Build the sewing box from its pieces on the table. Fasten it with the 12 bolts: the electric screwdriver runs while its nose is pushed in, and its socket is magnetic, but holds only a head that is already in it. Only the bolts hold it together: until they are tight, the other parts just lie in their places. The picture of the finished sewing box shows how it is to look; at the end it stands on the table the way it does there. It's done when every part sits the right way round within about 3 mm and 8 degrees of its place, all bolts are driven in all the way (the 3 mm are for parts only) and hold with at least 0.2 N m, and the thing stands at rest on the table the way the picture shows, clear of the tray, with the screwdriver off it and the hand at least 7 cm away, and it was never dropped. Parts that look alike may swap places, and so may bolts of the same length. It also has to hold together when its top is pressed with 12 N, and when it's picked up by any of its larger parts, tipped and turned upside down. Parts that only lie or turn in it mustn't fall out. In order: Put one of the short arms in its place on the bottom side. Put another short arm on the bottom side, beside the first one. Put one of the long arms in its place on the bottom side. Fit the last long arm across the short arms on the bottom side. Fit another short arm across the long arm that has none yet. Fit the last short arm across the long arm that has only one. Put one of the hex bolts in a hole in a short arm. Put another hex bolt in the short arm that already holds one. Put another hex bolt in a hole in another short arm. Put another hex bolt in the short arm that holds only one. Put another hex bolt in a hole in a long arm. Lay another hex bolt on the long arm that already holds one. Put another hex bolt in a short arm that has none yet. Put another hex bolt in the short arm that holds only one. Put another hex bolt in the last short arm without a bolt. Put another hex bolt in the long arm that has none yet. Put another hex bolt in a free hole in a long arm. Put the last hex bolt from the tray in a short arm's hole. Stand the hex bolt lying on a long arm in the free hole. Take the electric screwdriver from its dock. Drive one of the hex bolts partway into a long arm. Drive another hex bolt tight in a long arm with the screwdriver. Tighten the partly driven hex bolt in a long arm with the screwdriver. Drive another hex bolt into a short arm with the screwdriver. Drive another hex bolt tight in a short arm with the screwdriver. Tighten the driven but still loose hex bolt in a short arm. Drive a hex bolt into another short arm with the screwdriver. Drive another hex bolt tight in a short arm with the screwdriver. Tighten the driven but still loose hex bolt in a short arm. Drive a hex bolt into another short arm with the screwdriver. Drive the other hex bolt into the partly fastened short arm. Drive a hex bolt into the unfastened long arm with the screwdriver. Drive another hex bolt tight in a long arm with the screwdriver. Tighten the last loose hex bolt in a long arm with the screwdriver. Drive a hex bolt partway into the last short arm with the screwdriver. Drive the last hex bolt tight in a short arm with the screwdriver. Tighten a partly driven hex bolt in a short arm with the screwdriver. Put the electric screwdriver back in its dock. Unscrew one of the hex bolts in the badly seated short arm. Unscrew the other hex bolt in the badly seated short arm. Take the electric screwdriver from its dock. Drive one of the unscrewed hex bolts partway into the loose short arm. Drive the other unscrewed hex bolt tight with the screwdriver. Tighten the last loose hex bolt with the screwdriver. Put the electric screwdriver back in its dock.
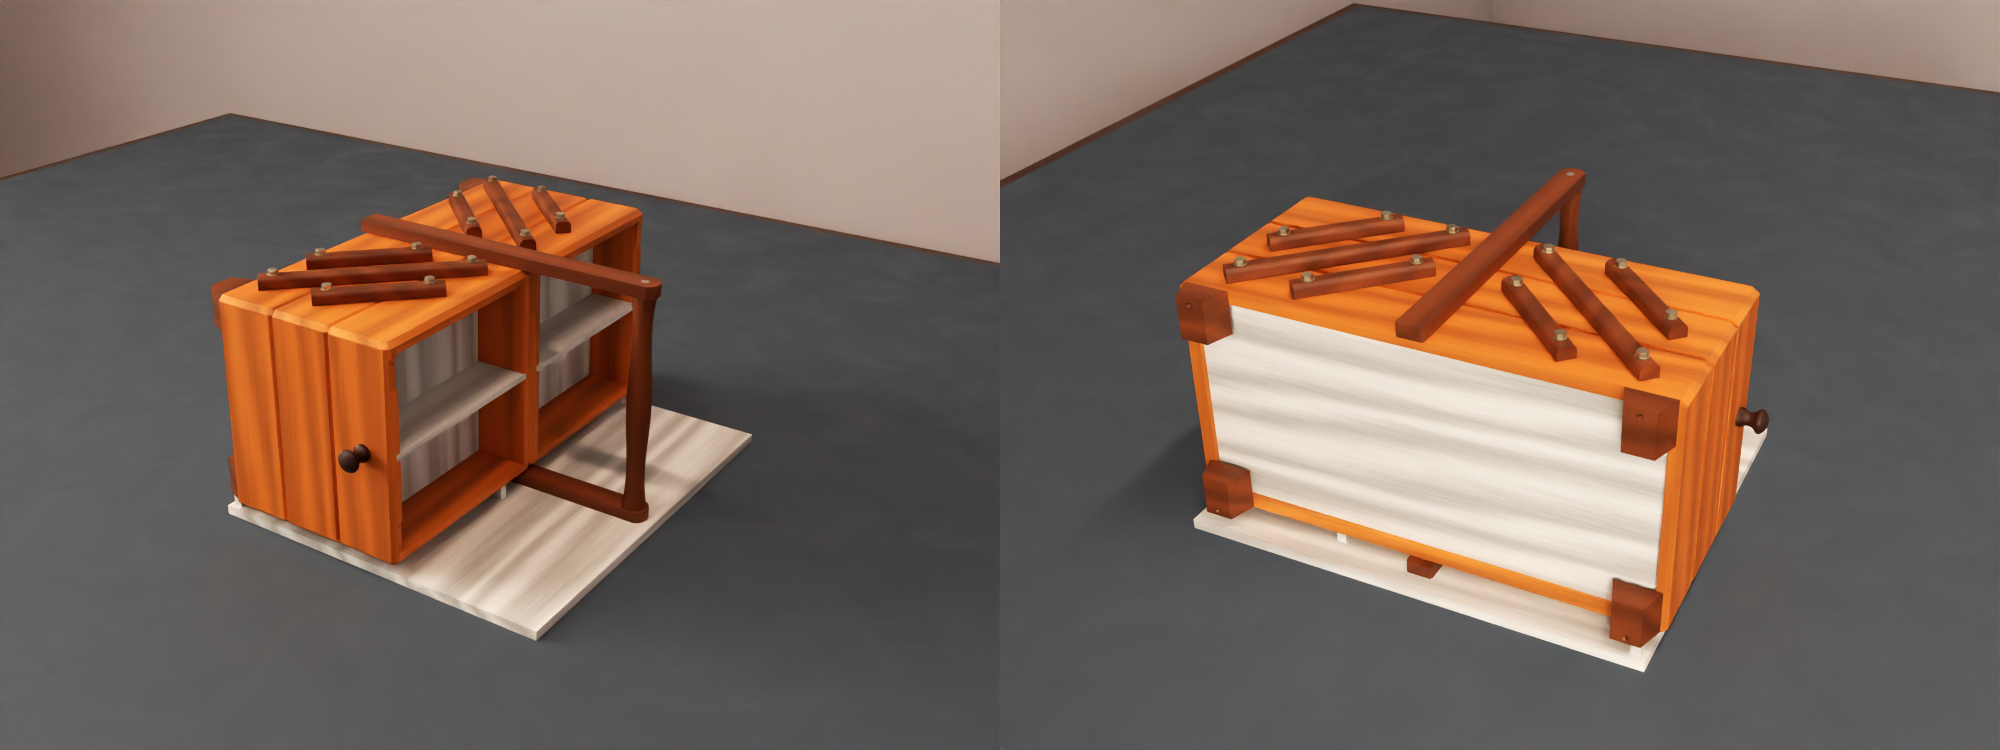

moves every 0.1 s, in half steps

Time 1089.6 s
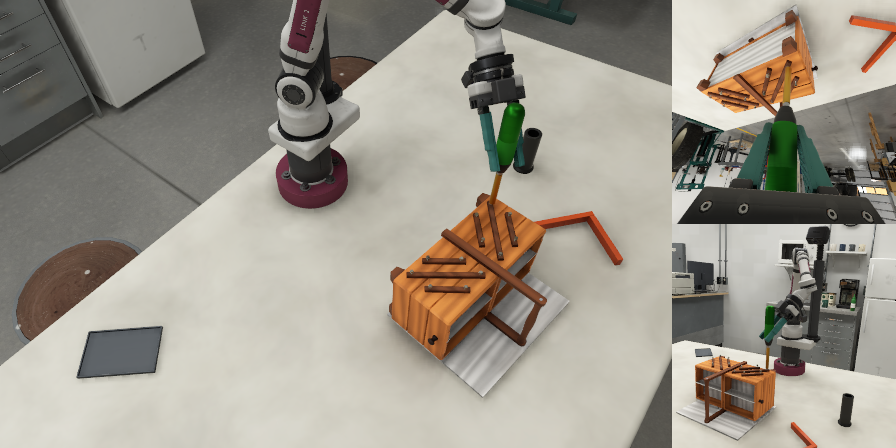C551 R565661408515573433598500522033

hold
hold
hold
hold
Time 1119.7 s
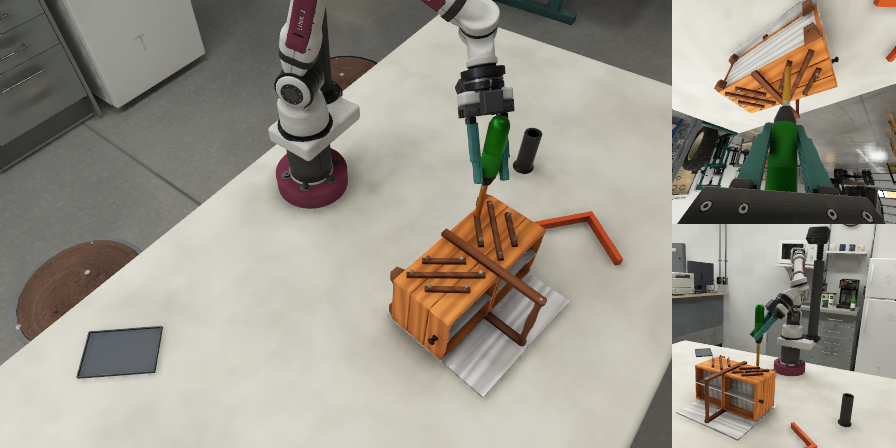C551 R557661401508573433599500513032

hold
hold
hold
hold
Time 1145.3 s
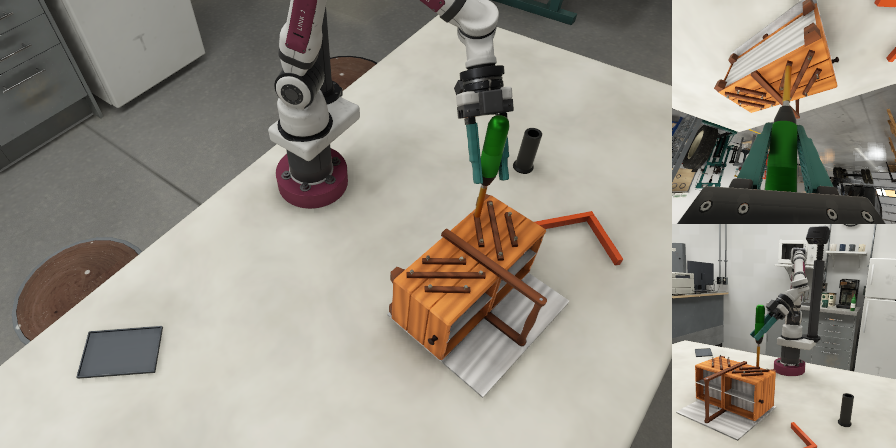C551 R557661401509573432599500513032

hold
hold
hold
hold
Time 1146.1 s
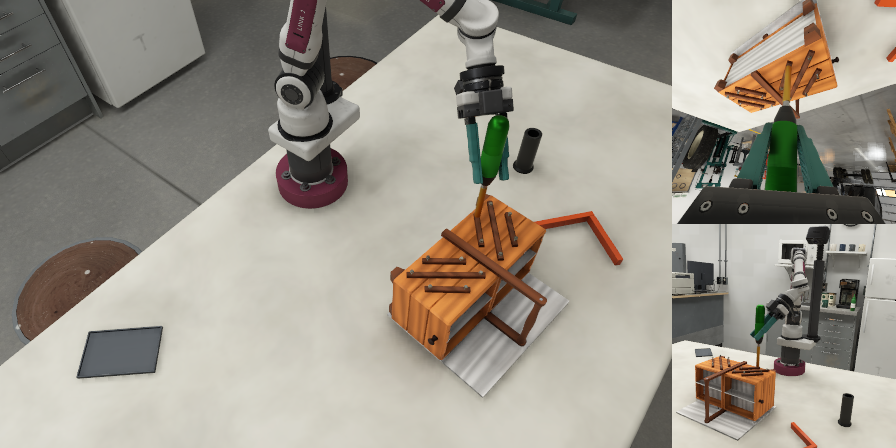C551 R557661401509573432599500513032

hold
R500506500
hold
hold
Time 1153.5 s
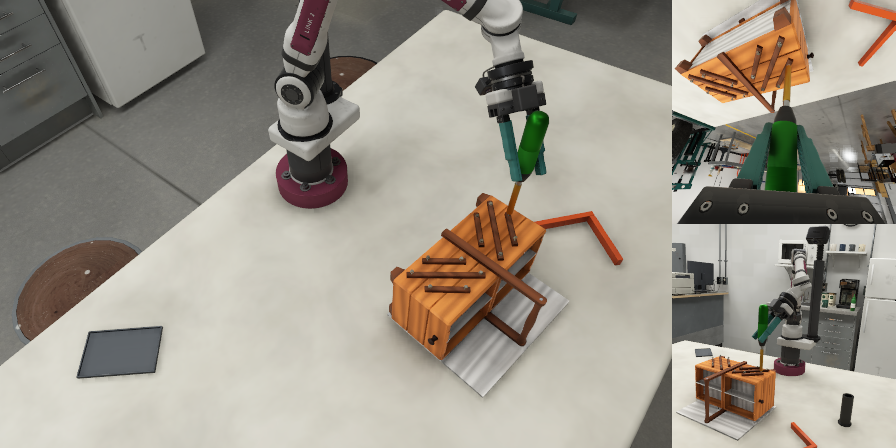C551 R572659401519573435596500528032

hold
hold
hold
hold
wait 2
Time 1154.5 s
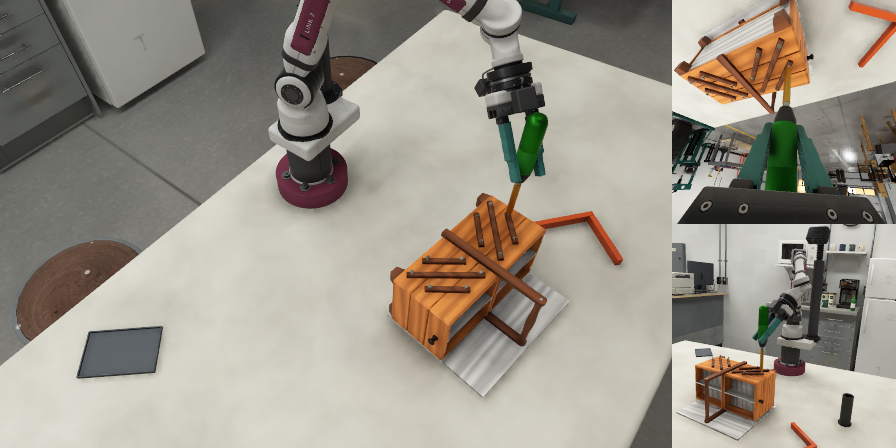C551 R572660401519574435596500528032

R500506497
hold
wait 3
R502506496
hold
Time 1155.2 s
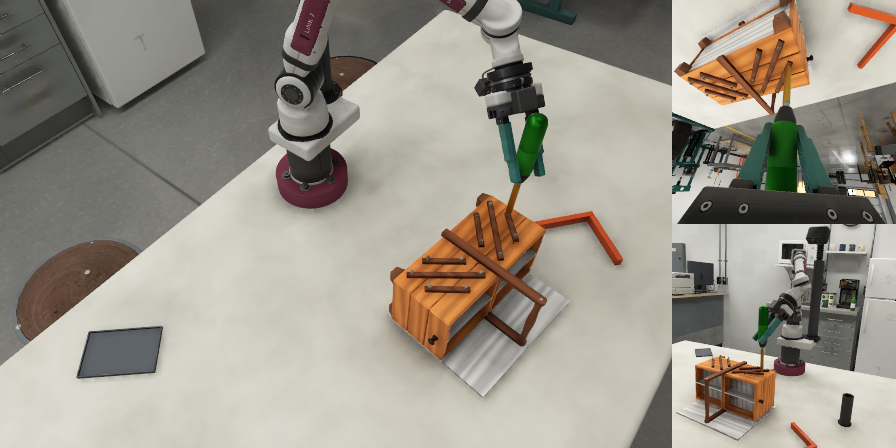C551 R572661401519574436596500528032

R502506496
hold
hold
hold
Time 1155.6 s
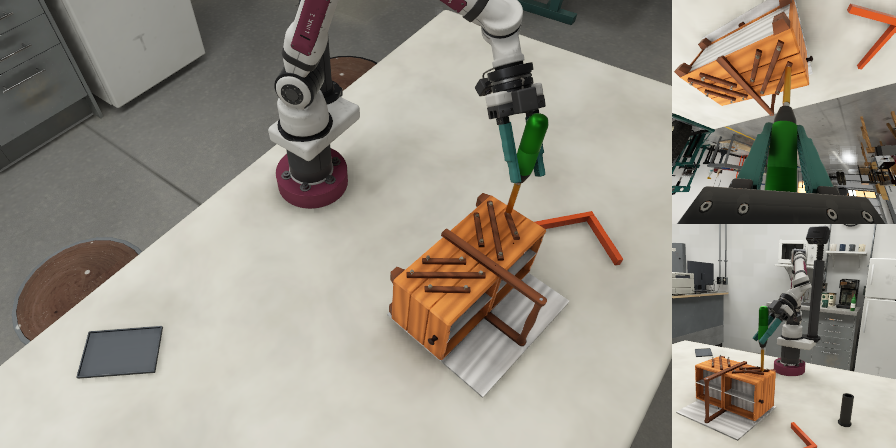C551 R572661401519574436596500528032

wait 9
R501504494
R499502496
R499498496
R501498494
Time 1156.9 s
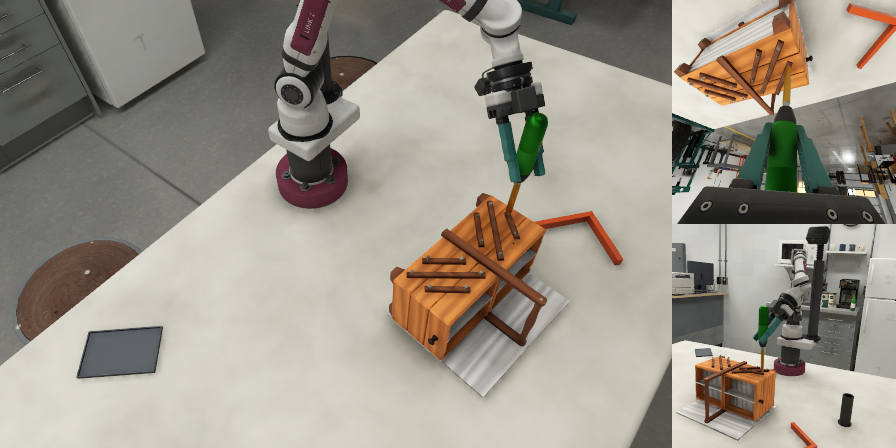C551 R572660401519574436596499528032

R501496494
R499496496
R499496498
R499496498
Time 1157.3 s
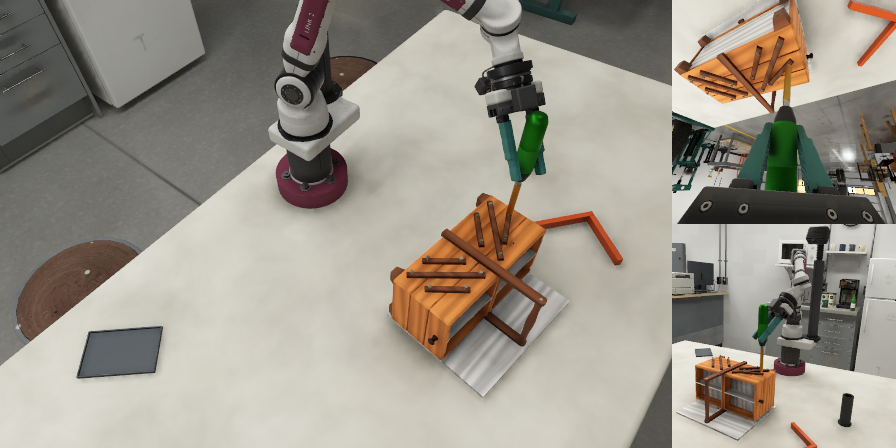C551 R572659401519573435596499528032

R500494500
hold
R501494502
hold
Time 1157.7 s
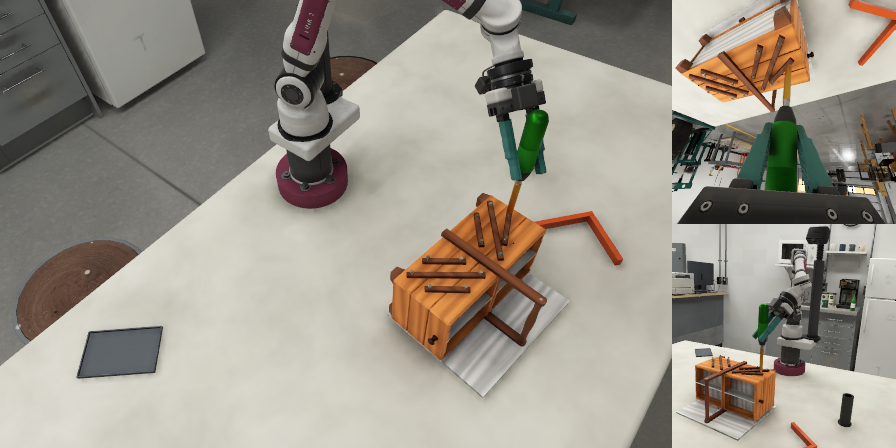C551 R572659401519573435596500528032

hold
hold
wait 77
R501500502
R502500503
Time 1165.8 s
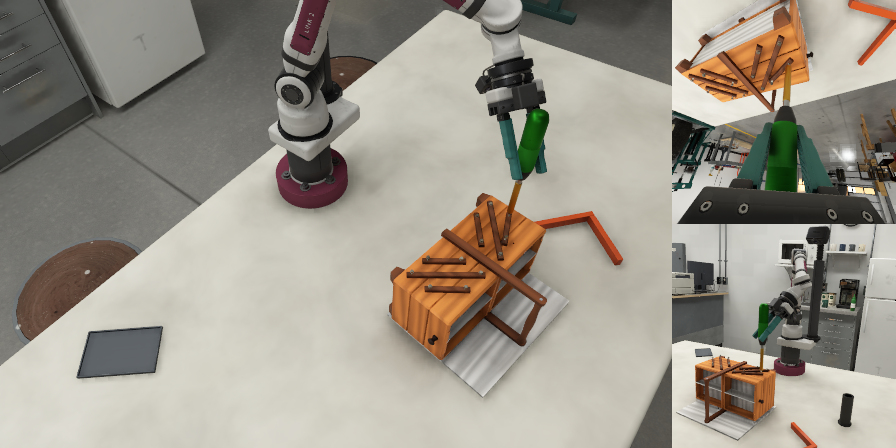C551 R572659401519573435596500528032

R501502502
R500504500
R499504498
R499502498
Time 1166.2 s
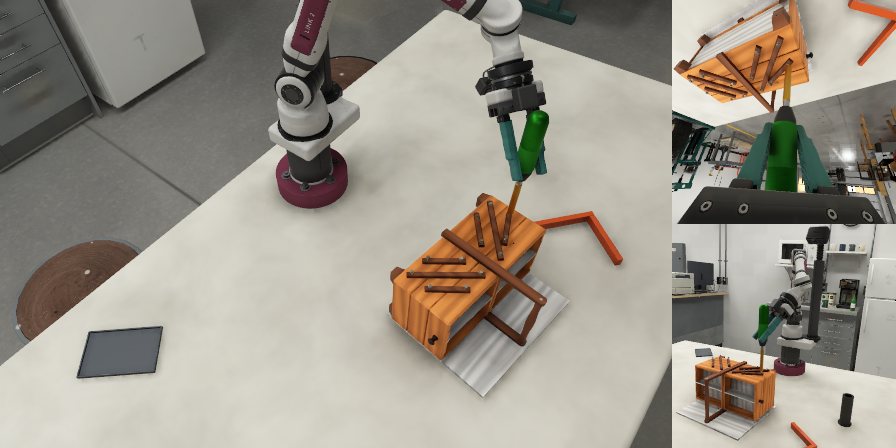C551 R572659401520573435596499528032

R499502498
R499502498
hold
hold
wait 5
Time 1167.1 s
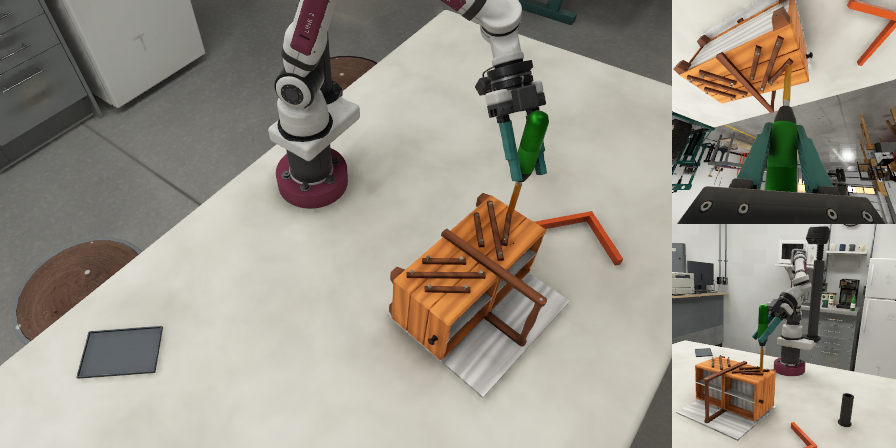C551 R572659401520573435596499528032

hold
hold
hold
hold
hold
R499502498
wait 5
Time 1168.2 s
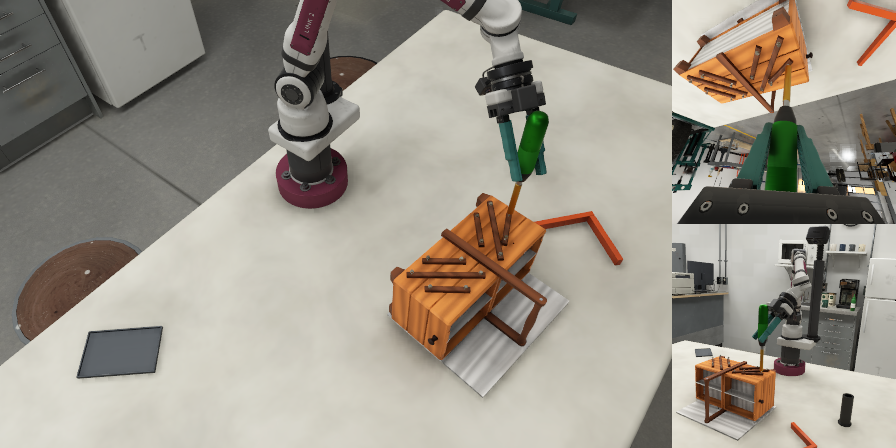C551 R572659401520573435596499528032

hold
R499502498
hold
hold
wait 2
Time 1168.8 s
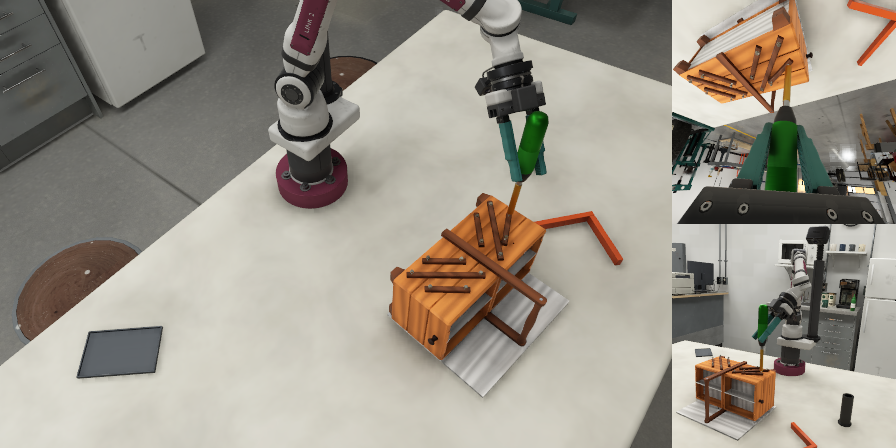C551 R572659401520573435596499528032

hold
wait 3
R499504498
R499506498
R499506498
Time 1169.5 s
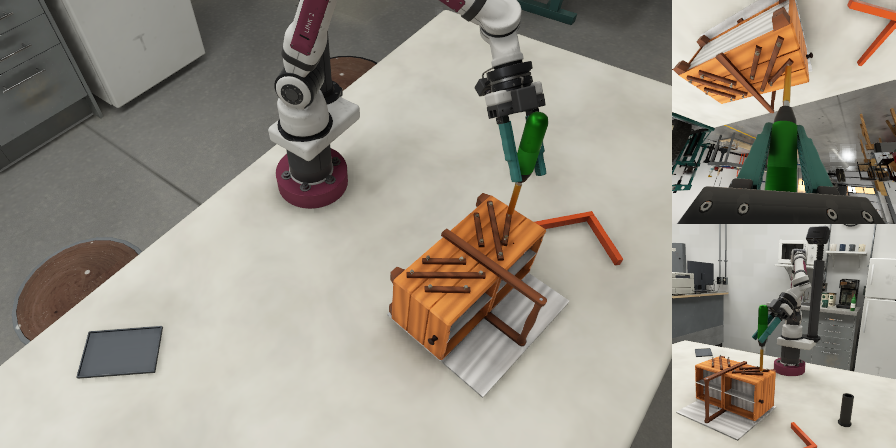C551 R572660401520573435596499528032

R499506498
R499506498
R500506500
hold
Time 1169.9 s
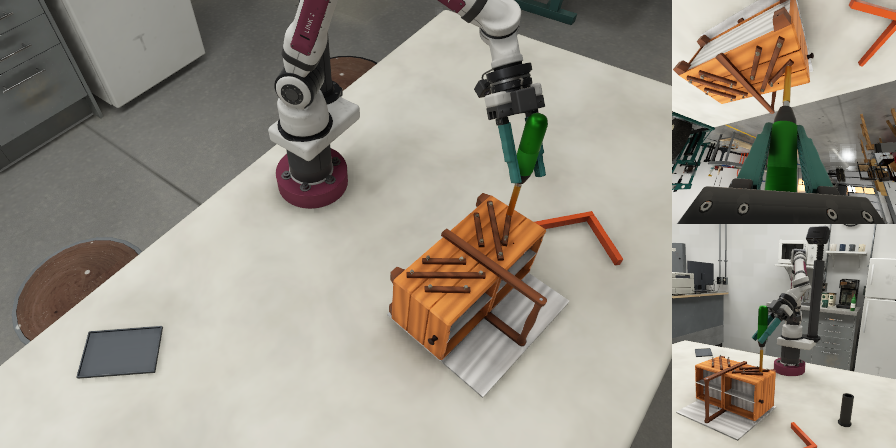C551 R572660400520573435596499528032

hold
hold
hold
hold
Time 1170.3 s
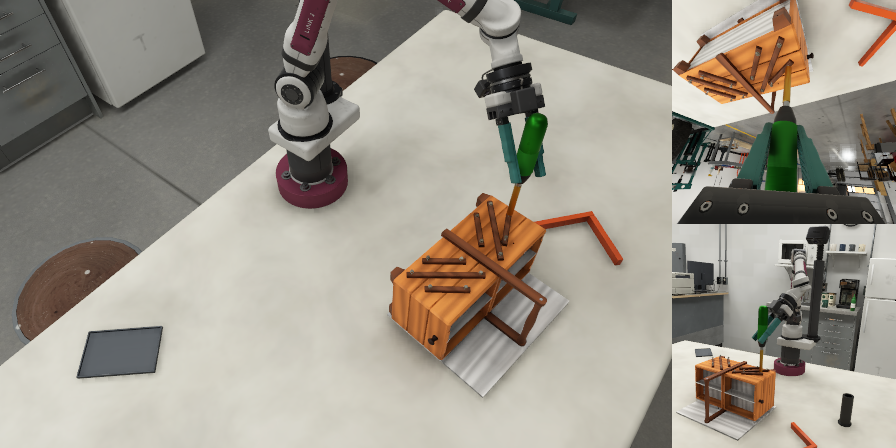C551 R572660400520573435596499528032

hold
hold
hold
hold
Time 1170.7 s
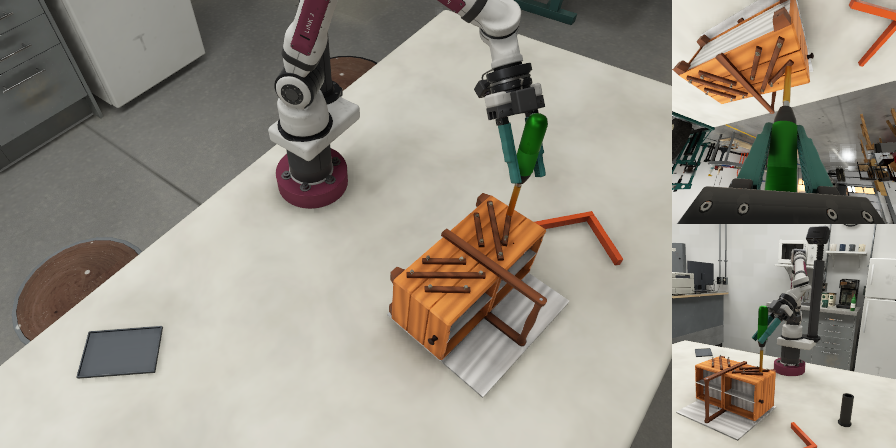C551 R572660400520573435596499528032

hold
R500504500
R500506500
hold
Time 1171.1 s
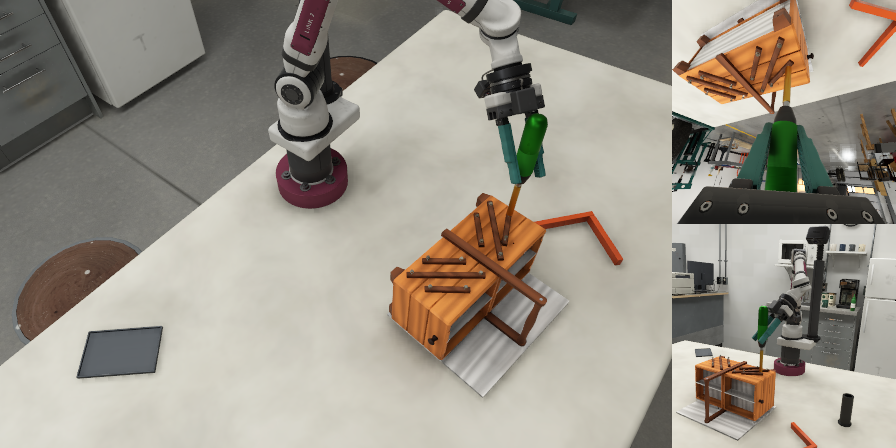C551 R572661400520573435596499528032

R503506500
hold
hold
hold
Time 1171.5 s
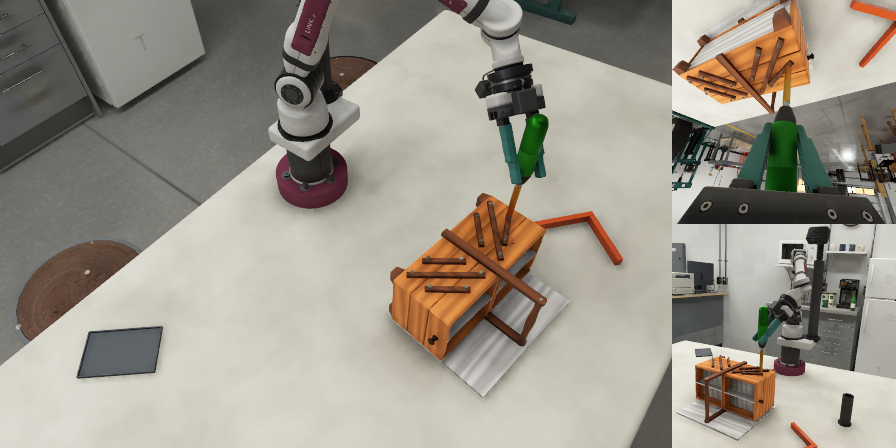C551 R572661401519573434596500528032

hold
hold
hold
hold
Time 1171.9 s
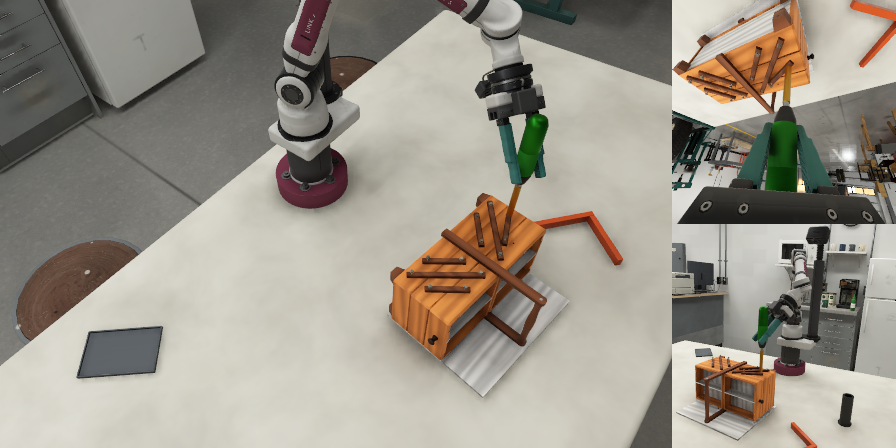C551 R572661401519573434596500528032

hold
hold
hold
hold
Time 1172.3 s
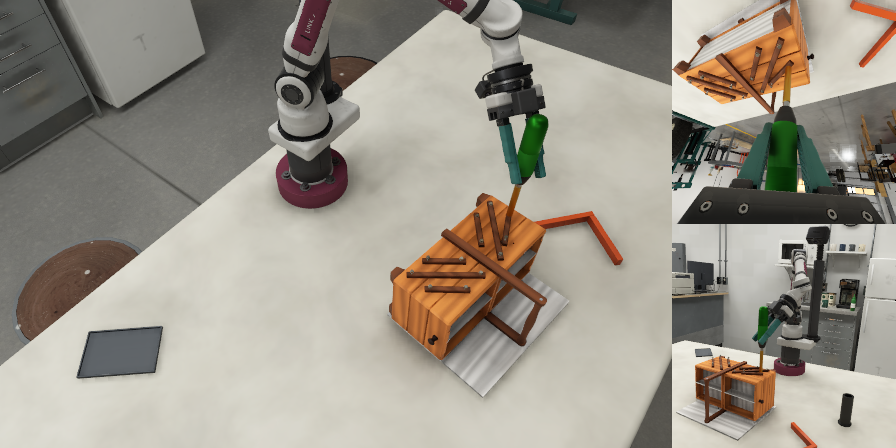C551 R572661401519573434596500528032

hold
hold
hold
hold
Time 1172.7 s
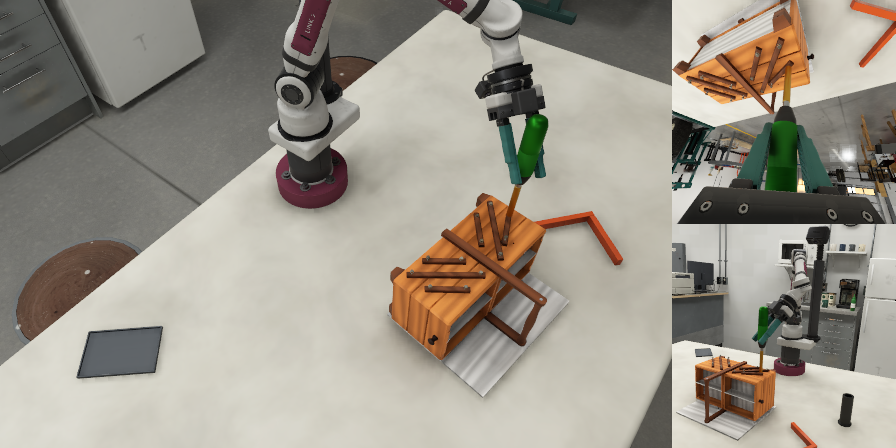C551 R572661400519573434596500528032

hold
hold
hold
hold
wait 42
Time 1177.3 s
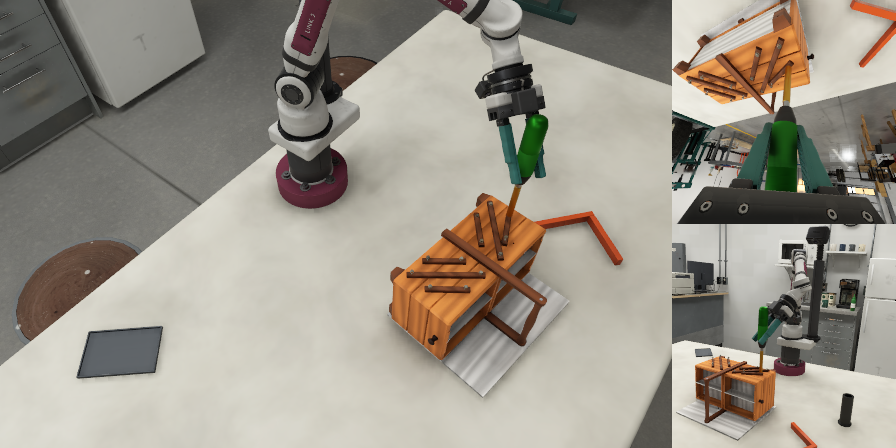C551 R572661400519573434596500528032

hold
hold
hold
hold
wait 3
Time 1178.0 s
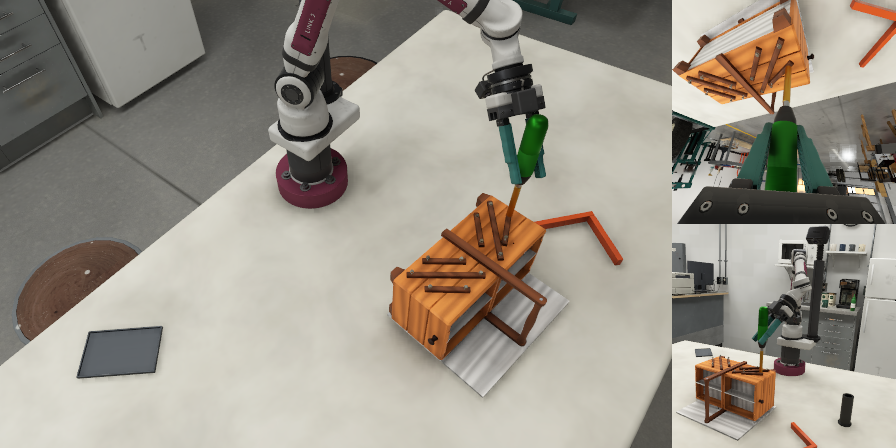C551 R572661400519573434596500528032

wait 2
R500502500
R500498500
R500494500
R500492500
R500488500
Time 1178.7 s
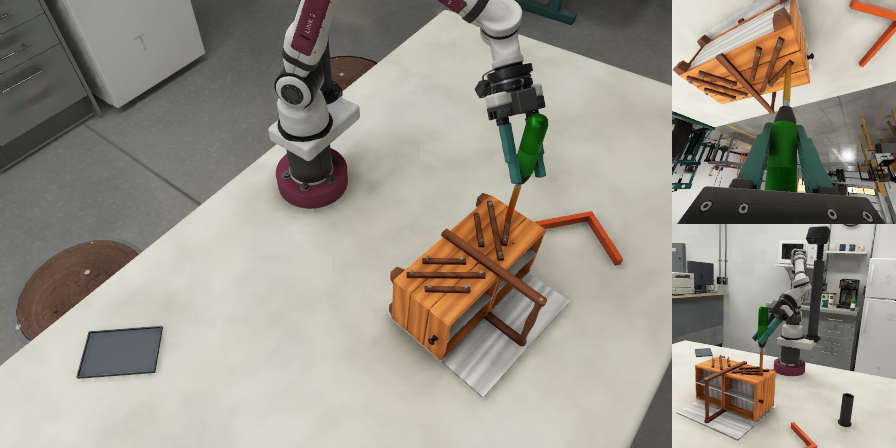C551 R572660400519573435596500528032

R500486500
R497490500
R493496500
R486500501
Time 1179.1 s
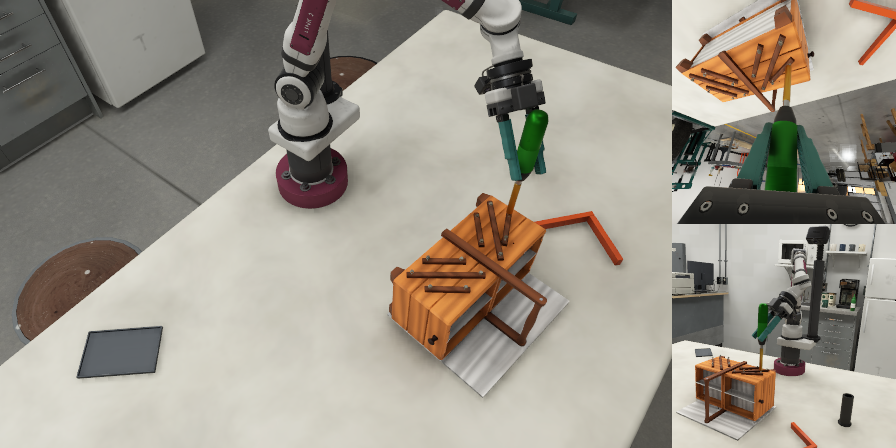C551 R571659400519573435596499528032

R482504498
R483506497
R489506498
R497504500
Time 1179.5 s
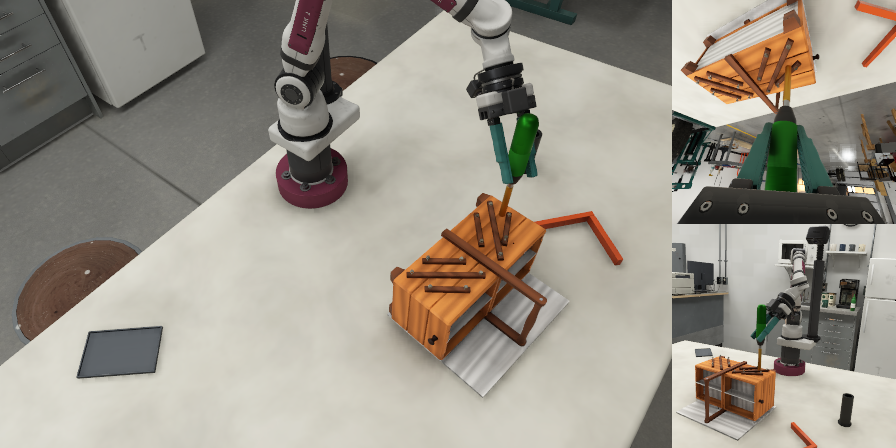C551 R568660400520573435596499528032

hold
hold
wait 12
R499500498
R498504497
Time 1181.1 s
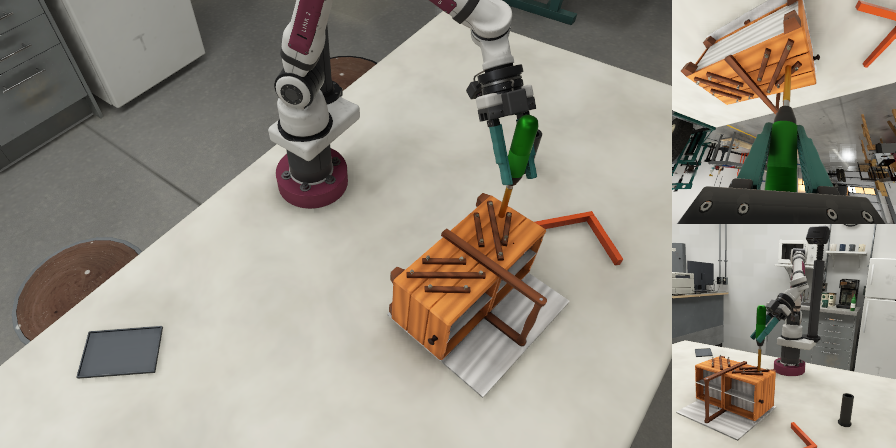C551 R568661400519573435596499528032

R499508496
R500508500
R500506500
R499502496
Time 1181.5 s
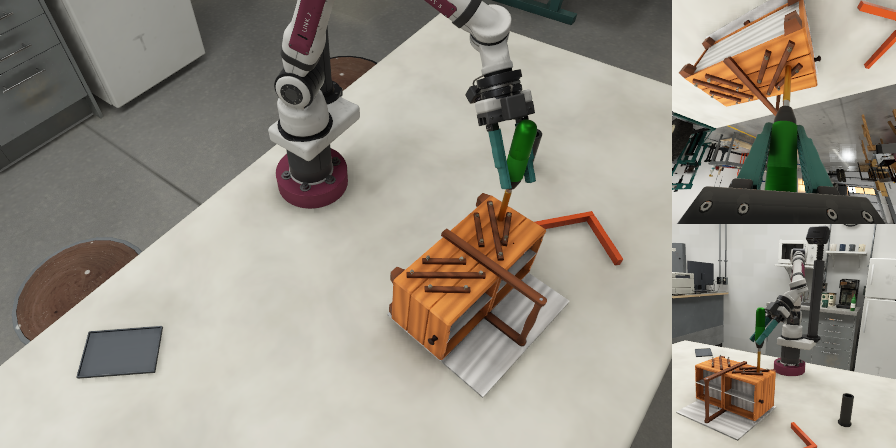C551 R568663399519573435596500528032

R499500491
R497498490
R497498490
R497498490
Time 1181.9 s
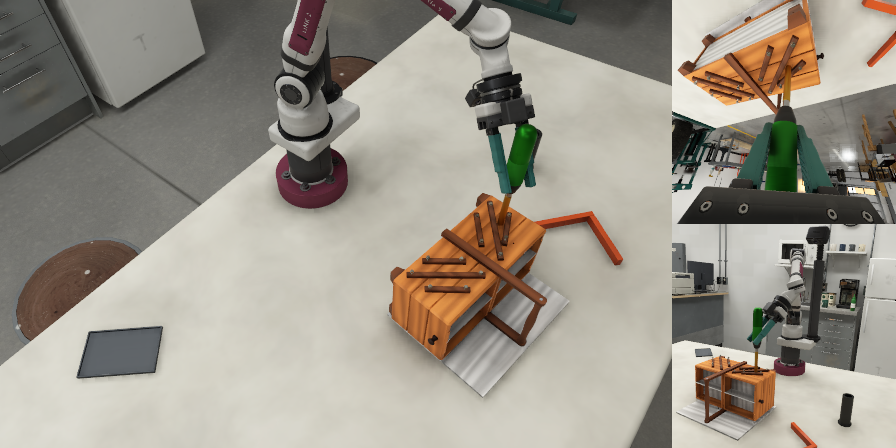C551 R567663397519573435596500528032

R500500490
R503498490
R503498490
R500498490
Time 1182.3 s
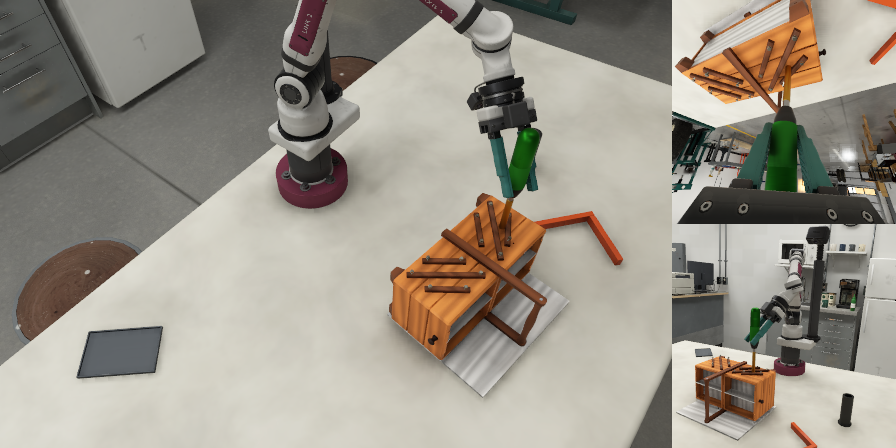C551 R568663395519573435596500528032

R500498490
R501498492
R503500490
R502500489
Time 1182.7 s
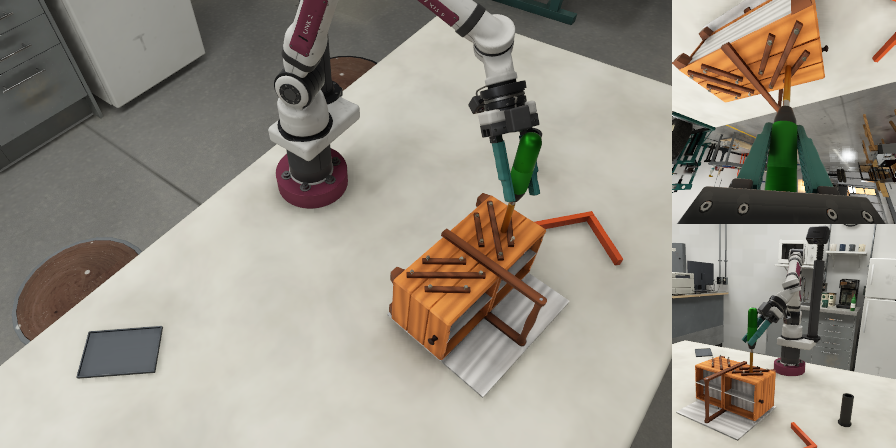C551 R568663393519573435596500528032

R502498489
R501496492
R501496492
R500496490
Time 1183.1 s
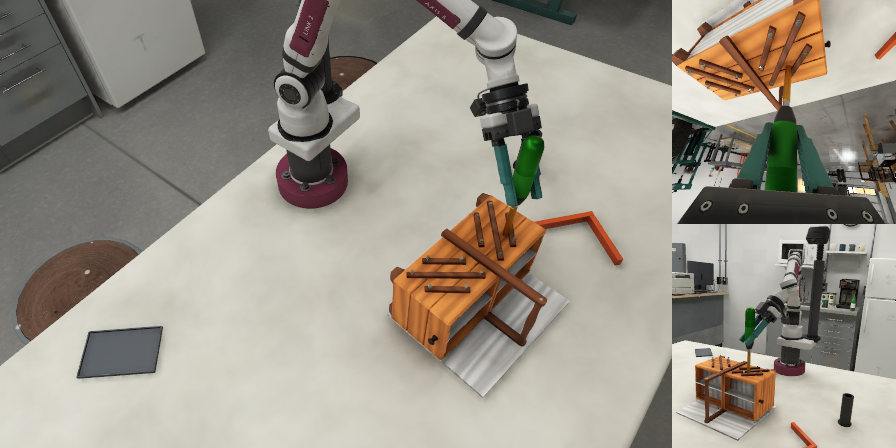C551 R568663390519573435596500528032

hold
hold
R500498500
hold
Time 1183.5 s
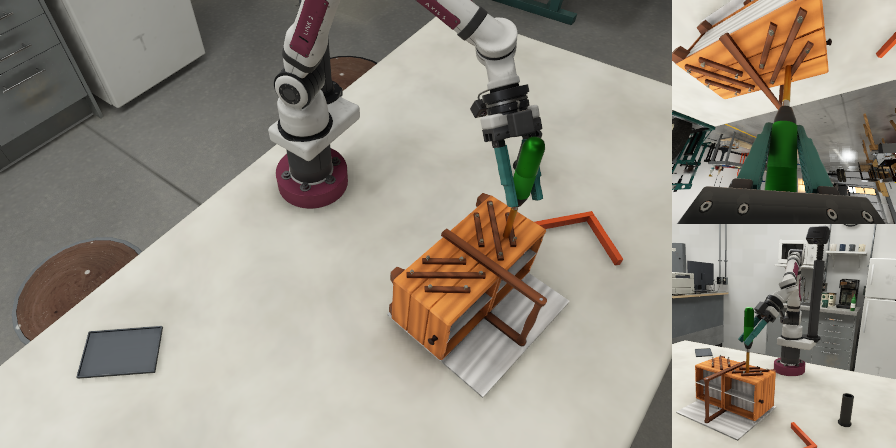C551 R568662389519573435596500528032

hold
hold
hold
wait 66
R501498502
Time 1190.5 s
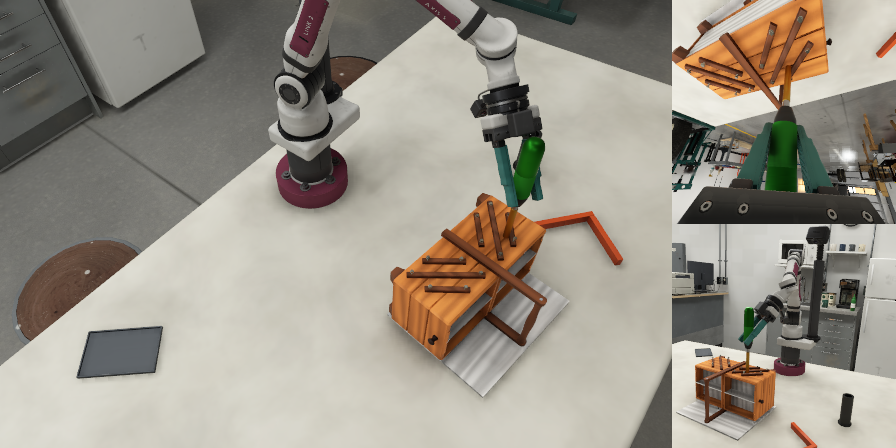C551 R568662389519573435596500528032

R503498500
hold
hold
hold
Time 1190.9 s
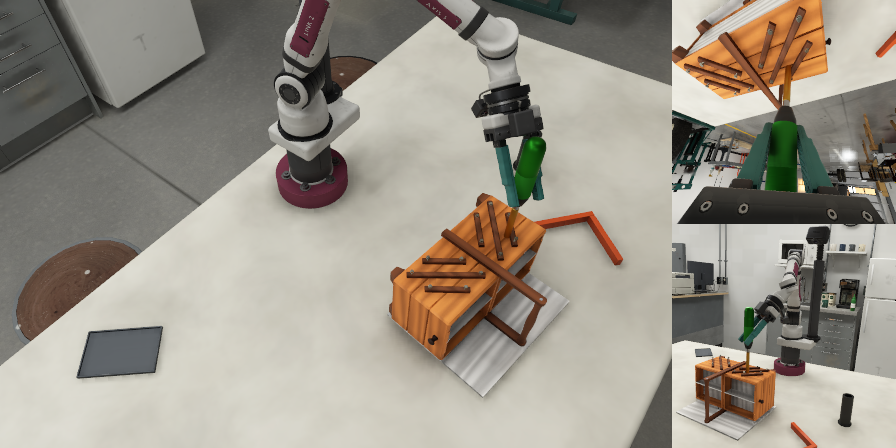C551 R569662389519573435596500528032

hold
hold
hold
hold
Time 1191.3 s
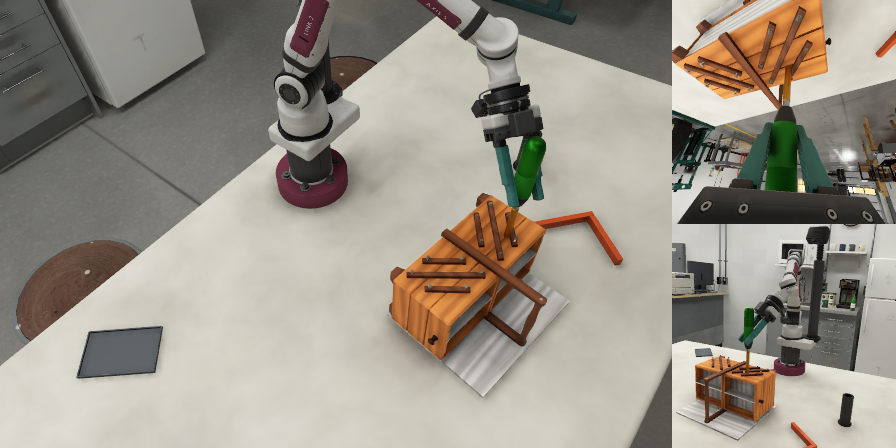C551 R569662389519573435596500528032

hold
hold
hold
hold
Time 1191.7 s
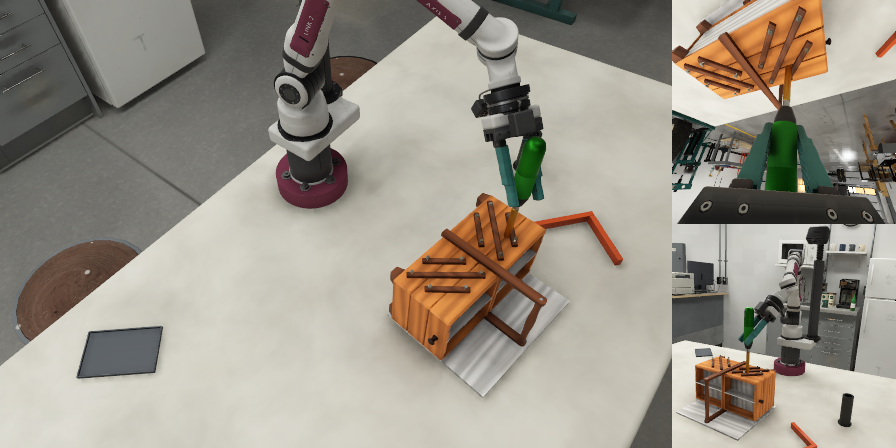C551 R569662389519573435596500528032

hold
hold
hold
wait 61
R500498503
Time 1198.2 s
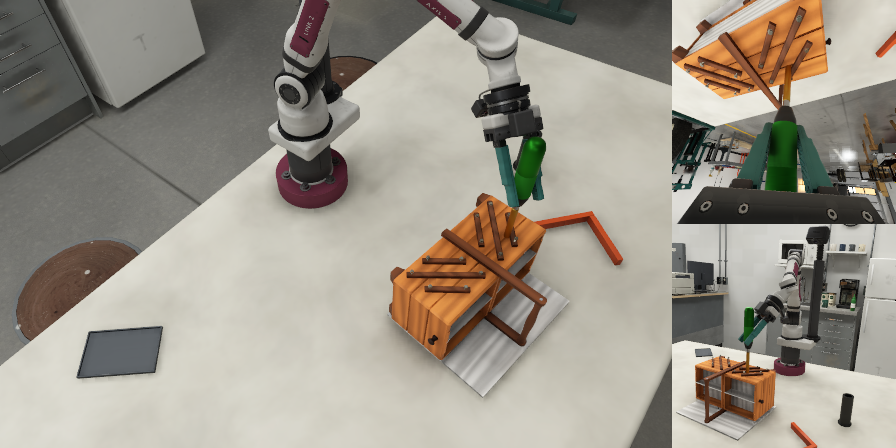C551 R569662389519573435596500528032

R497498502
hold
R497496500
R498490501
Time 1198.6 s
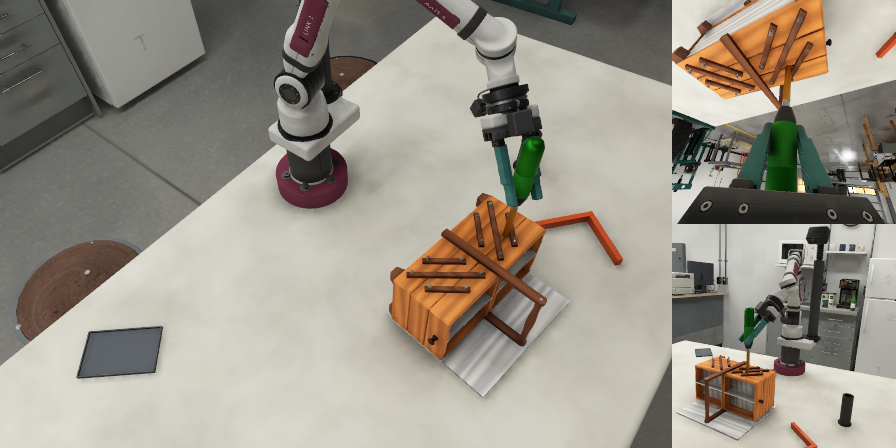C551 R568662390519573435596500528032

R498486501
R500482500
R500480500
R500484500
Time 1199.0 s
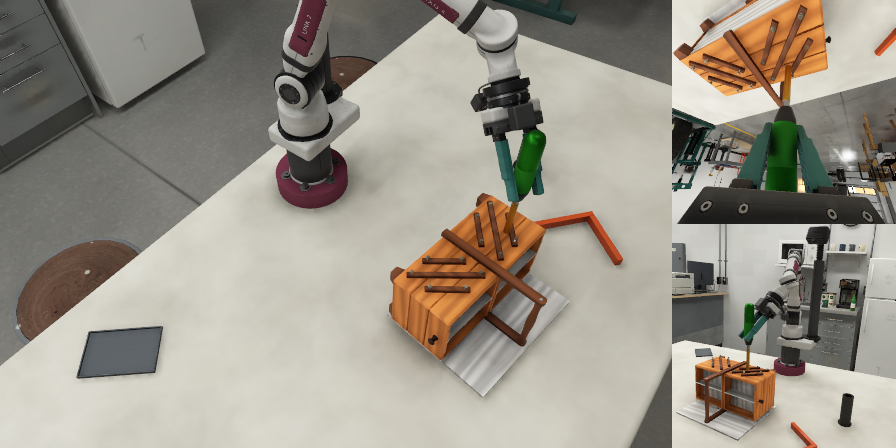C551 R568659390519573435596500528032

R502488499
R504492495
R509494491
R513494488
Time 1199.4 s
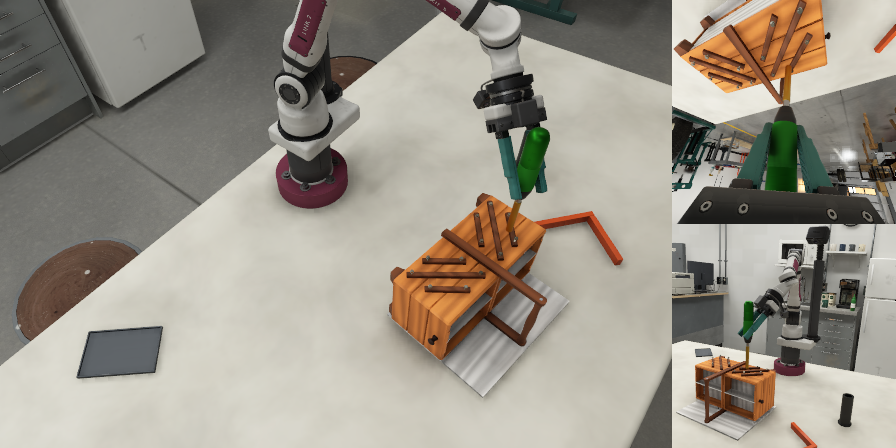C551 R569657389519573435596500528032

R515494487
R509496489
R504496492
hold
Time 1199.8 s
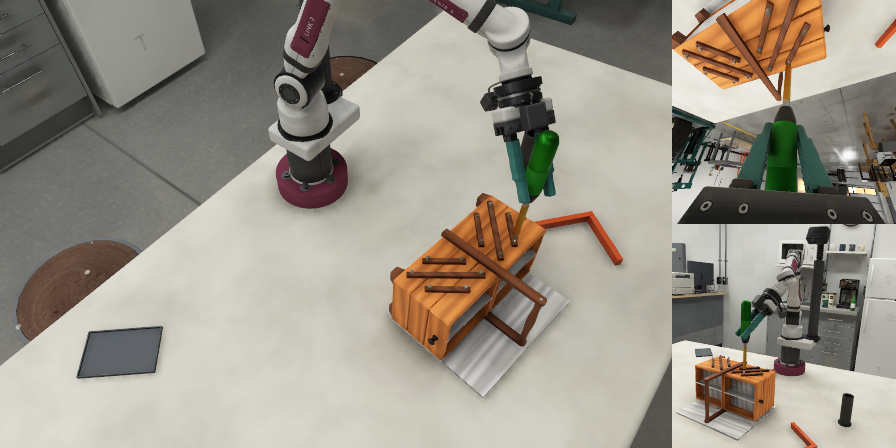C551 R571656386519573435596500528032

hold
hold
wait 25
R503502500
R503508500
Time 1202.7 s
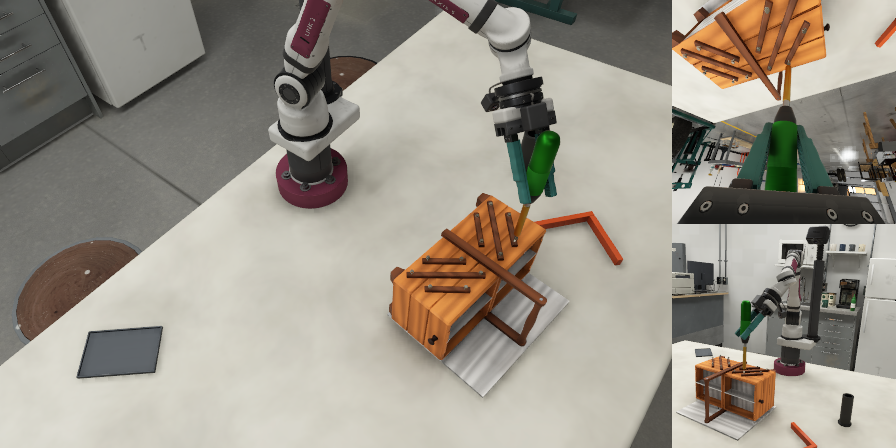C551 R572657386519573434596500528032

R503512500
R500510500
R500508500
R500506500
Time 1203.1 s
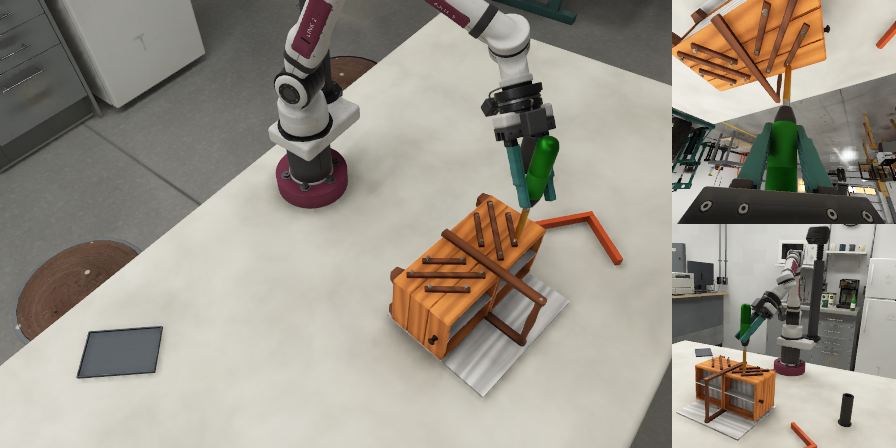C551 R572659386519573435596500528032

R498506501
R496502501
hold
R498500501
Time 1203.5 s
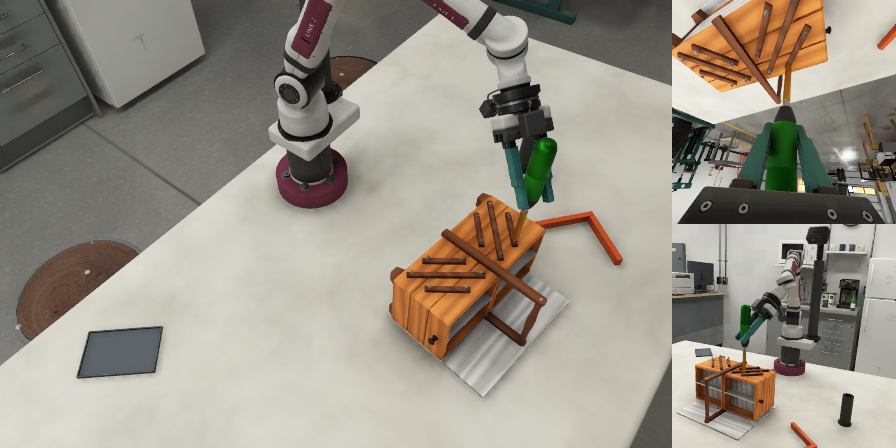C551 R571660386519573434596500528032

hold
hold
hold
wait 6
R500500500
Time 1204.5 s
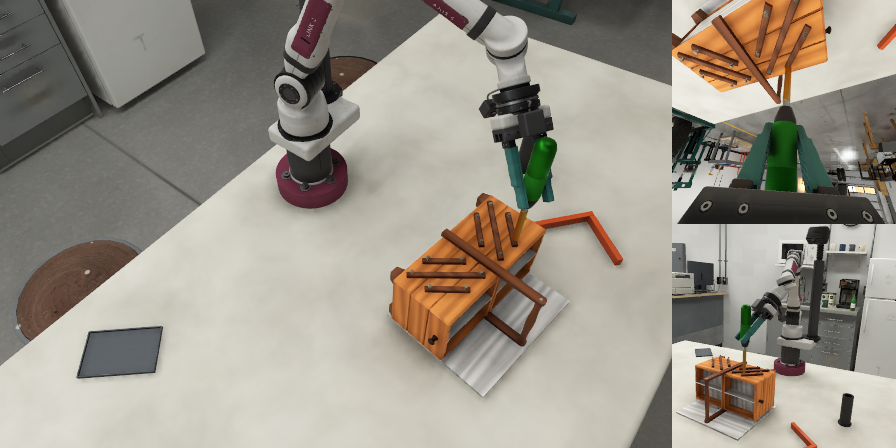C551 R571660386519573434596500528032

hold
hold
R500502500
R500504500
R500506500
